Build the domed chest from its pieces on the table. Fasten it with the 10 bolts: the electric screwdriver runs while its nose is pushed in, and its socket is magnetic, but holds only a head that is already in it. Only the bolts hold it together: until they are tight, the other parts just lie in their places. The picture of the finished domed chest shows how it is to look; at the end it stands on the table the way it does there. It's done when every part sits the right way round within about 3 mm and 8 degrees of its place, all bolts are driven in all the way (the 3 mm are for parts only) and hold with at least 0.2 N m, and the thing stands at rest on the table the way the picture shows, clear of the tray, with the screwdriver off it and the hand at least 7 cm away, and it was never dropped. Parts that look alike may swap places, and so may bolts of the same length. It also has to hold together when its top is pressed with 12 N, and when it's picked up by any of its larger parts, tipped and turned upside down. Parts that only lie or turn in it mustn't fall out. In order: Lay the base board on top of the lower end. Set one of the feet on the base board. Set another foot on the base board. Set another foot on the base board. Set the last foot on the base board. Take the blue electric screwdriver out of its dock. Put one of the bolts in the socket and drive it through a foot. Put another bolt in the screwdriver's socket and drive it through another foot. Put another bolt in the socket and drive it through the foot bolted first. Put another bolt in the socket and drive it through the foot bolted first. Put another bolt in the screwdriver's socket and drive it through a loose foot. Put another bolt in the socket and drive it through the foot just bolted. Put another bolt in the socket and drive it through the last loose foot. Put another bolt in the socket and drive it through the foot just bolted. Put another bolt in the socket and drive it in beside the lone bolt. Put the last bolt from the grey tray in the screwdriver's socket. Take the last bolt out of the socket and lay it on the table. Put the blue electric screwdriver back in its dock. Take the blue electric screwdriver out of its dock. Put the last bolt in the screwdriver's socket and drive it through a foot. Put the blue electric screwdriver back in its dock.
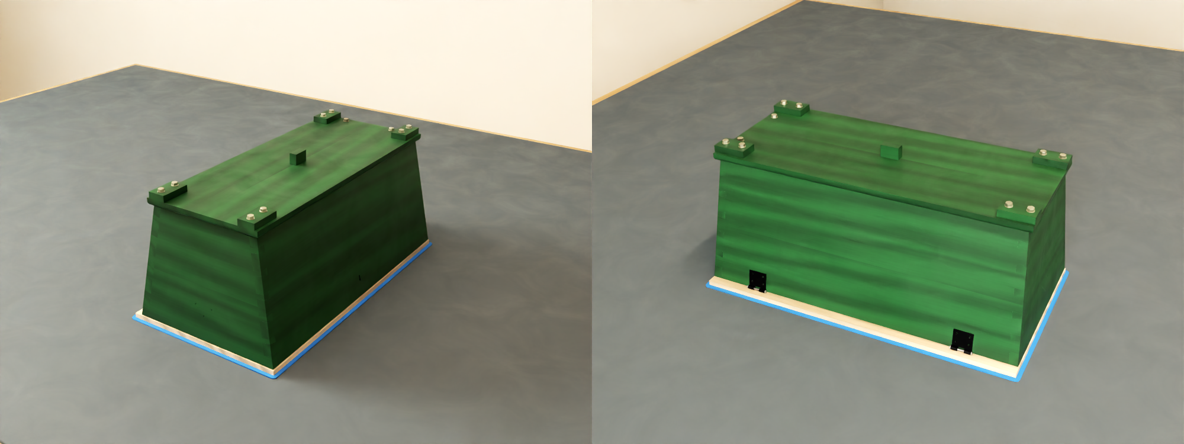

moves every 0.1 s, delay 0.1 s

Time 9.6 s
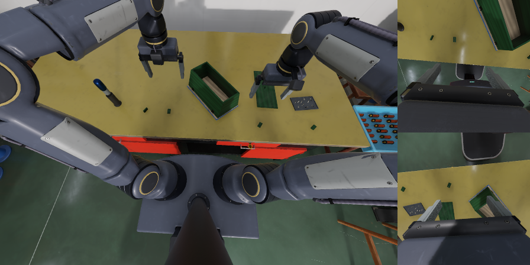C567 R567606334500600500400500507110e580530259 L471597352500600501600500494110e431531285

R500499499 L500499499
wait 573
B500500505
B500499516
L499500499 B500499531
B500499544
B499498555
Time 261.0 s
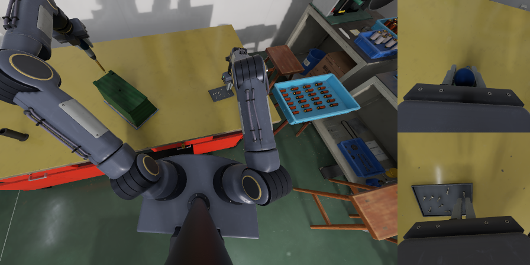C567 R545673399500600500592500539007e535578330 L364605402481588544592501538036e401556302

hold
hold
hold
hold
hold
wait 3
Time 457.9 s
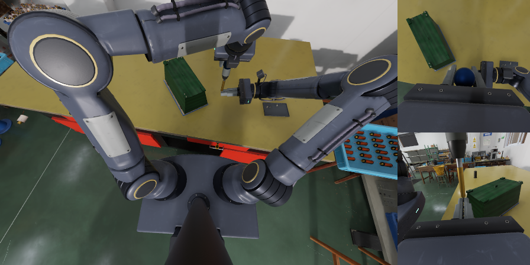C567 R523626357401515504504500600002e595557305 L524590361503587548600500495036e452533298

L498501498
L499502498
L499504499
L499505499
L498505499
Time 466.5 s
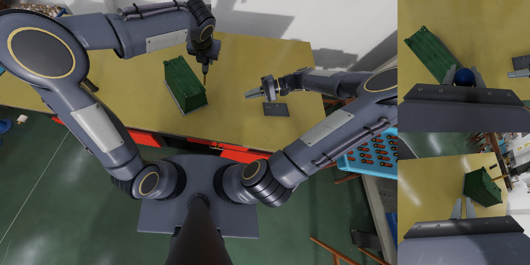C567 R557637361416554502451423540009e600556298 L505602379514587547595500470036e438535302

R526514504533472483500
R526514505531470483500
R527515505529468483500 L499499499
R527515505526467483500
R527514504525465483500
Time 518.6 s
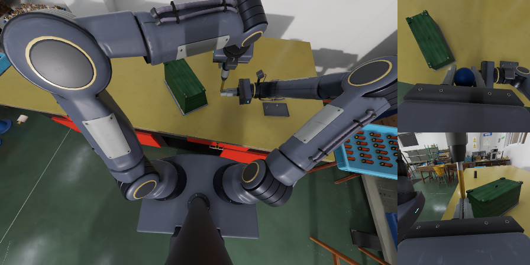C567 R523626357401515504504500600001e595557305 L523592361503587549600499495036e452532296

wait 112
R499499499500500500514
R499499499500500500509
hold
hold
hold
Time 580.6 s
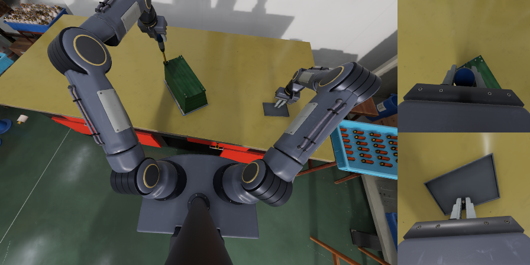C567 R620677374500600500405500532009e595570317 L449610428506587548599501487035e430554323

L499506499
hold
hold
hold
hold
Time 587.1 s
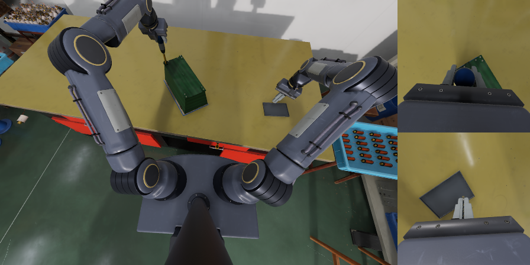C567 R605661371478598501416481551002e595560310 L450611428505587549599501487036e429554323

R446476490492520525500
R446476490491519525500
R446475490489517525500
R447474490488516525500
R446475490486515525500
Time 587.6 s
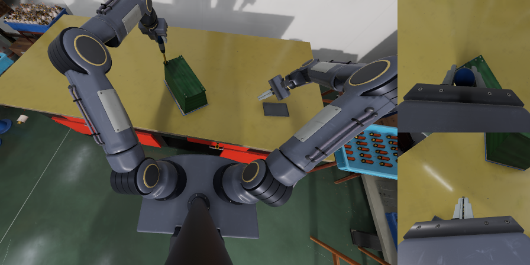C567 R576647366438579502454462580002e596556304 L449611428505587549599501487036e429554324

R446475490485514525500
R447474490483512525500
R447474490482511525500
R448475491482509524500
R451477492483507522500e504507505
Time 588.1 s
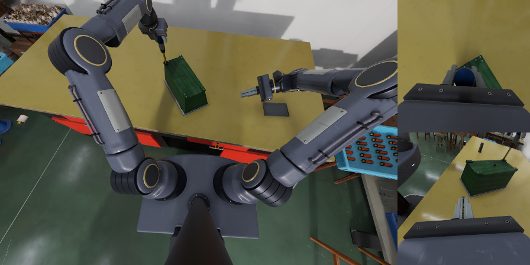C567 R548632357410543504493477597002e597553298 L451610425506587549599501486036e430552321

R453482493486505519500
R460488494490504514500
R471494496494502508500
R484498498
R493499499
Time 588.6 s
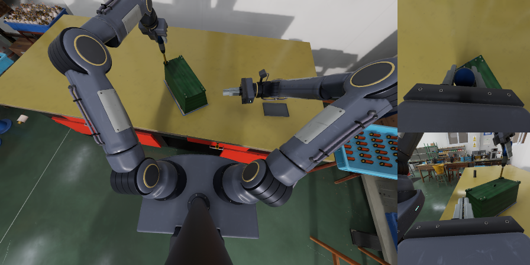C567 R525626358401516505505499600002e597558305 L450612428505587549599501487036e430554324

R498500499500500500500
hold
R500500499
hold
hold
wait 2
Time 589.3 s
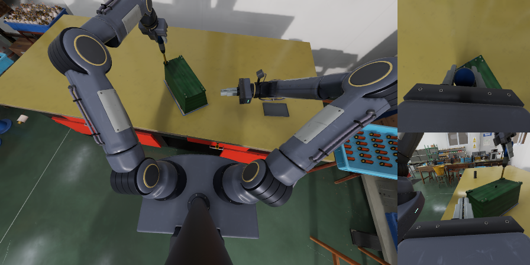C567 R523626358401515504504500600002e596558306 L450612428505587549599501487036e430554324

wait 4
L499506499
L499500498
L500492497
L505480493
L513468487
L524466476500499499500
L531475470
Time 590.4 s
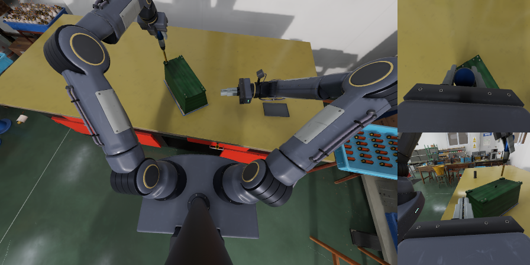C567 R523626357401515504504500600002e596558305 L452604425506587548599501487036e431551320

L535483466500499500500
L537488464
L537490463500499500500
L538490463500498500500
L537491465
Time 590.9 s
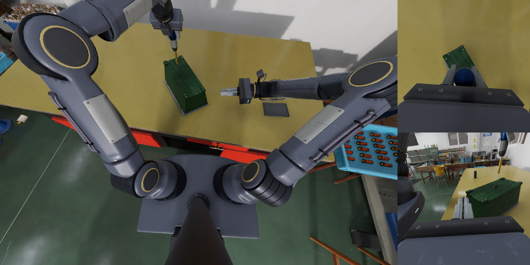C567 R523626357401515504504500600002e596558305 L472595407505587549599500489036e435540308

L538490465499499500500
L537490464
L538491462500499500500
L537491463500498500500
L538491463
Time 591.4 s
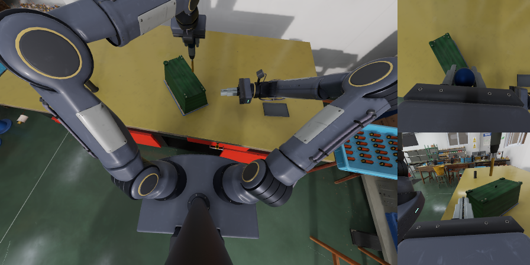C567 R523626357401515504504500600002e596558305 L492591389504587549600500492036e441534299

L537491465500499500500
L536490464
L536491465500499499500
L535493467
L528497474500499500500
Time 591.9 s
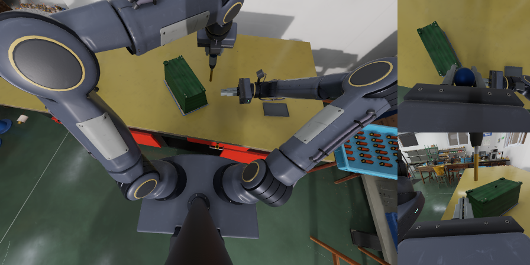C567 R523626358401515504504500600002e596558305 L513586369503587549600500494036e449531294

L519500480
L510503488
L503503494
L500502497
L499500498
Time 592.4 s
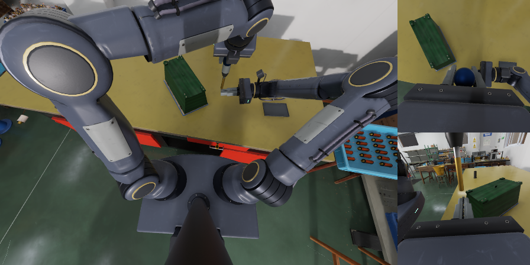C567 R523626358401515504504500600002e596558305 L523587361503587549600500495036e454531293

hold
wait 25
L499500499
L499501500
L499503500
L499504499
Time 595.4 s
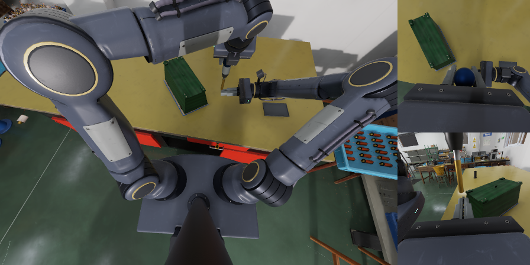C567 R523626358401515504504500600002e596558305 L523588361503587549600500495036e454531293

L499504499
L499503500
R499499499 L499502500
L499501499
hold
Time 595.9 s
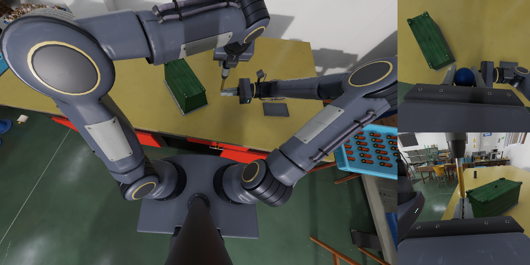C567 R523626358401515504504500600002e596558305 L523591361503587549600500495036e454531293

hold
L499500498
hold
hold
R499498499 L499500499
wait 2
L499501499
hold
L499502499
L499503499
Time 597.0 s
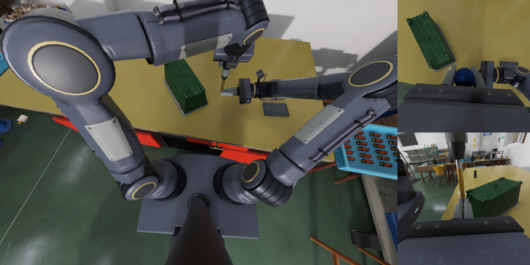C567 R523626358401516505505500600002e596558305 L523591361503587549600500495036e454531293

L499504499
L499505499
L499505499
L498504499
L498503499
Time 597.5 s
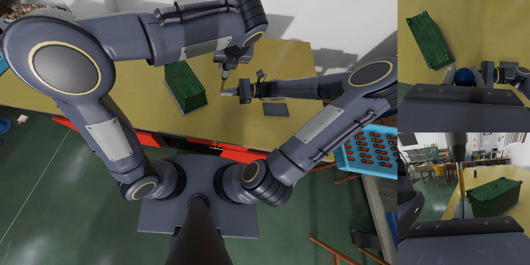C567 R523626358401516504504500600001e596558305 L523592361503587549600499495036e454531293

hold
L499500499
L499499499
L499498499
L499498499
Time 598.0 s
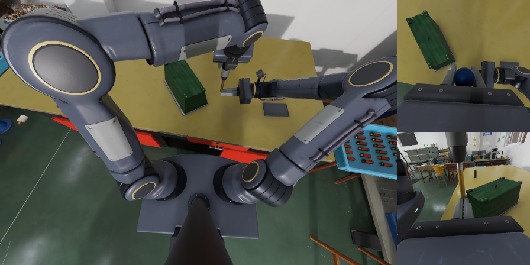C567 R523626358401516505505500600001e596558305 L523592361503587549600500495036e454531294

hold
hold
hold
hold
hold
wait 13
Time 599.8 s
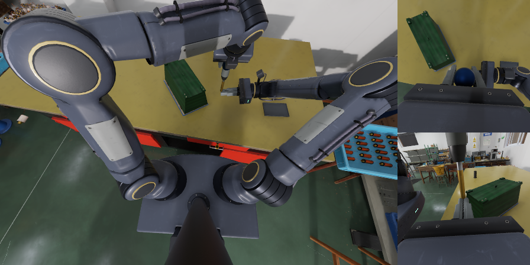C567 R523626358401516504504500600001e596558305 L523592361503587549600500495036e454531294

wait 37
R499499499500500500515
R499499499500500500509
hold
hold
R500499499
R503498499 L499497499
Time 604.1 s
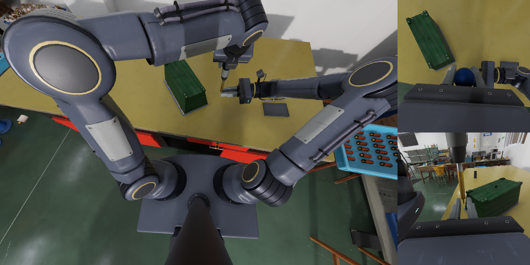C567 R523626358401515504504500600010e596558305 L523592361503587549600500495036e454531294

R508496498 L497496500
R515492497 L490496506
R521488497 L482496514
R526485497 L473497523
R530483497 L466499530
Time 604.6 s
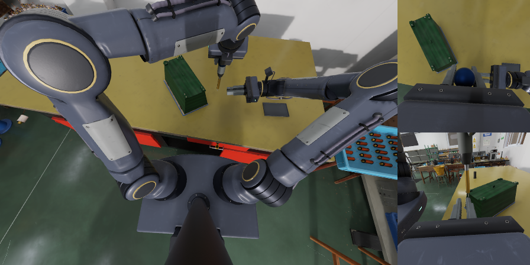C567 R531622357401516505505500600010e597556302 L518591366503587549600500495036e452531294

R531483498 L462502534
R530484498 L460503535
R528485498 L460502536e485507512
R525487499 L461501535
R519491499 L461502535
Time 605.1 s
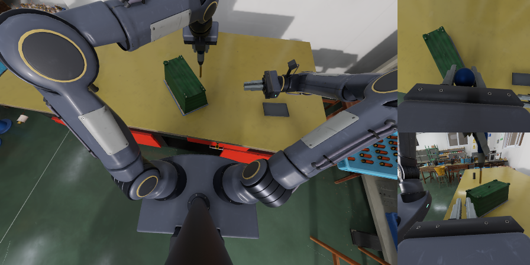C567 R548613356401516505505500600010e599552295 L498593385503587549600500495036e444533299

R512494498 L461502536
R504496499 L461503535
R500498499 L460503534501499500500
L461503533
L463504532
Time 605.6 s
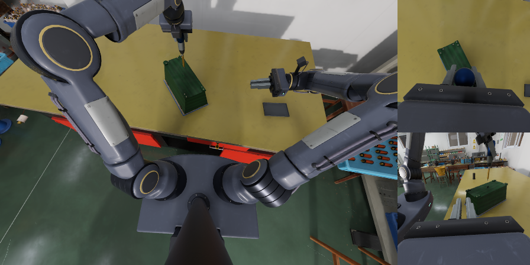C567 R553611356401516504504500600010e600552294 L476595405502587549600500496036e439538306

L461504533
L461504533
L462504533
L464505533
L470510527
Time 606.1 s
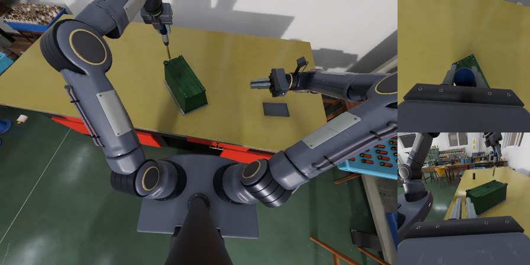C567 R553611356401516505505500600010e600552293 L455598424502587549600500496036e435547318

L479514519
L488512509
L495509503
L498503500
L499500499
